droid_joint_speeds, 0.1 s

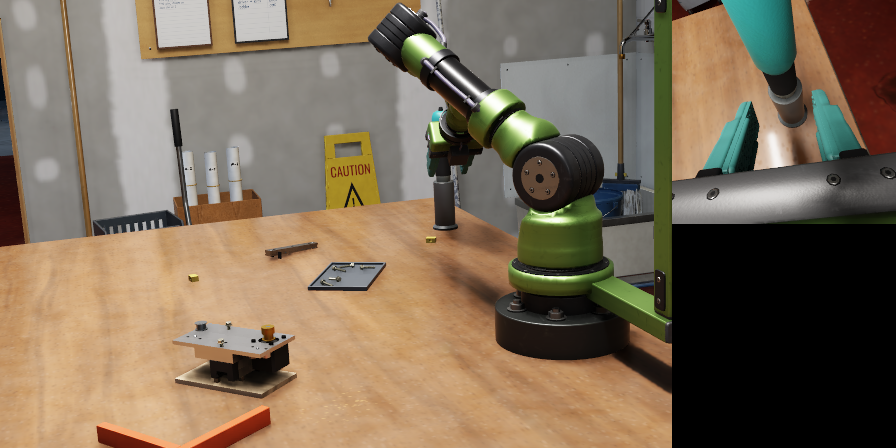R joints 56 54 -61 94 98 37 95, -73 -624 128, -10 -76 -64, -99 13 0, 50. Camera 561 1185 455, -22 -95 -22, -97 24 -7

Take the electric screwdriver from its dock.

[0.05, 0.40, -0.26, -0.39, -0.11, 0.26, 0.37, 0.47]
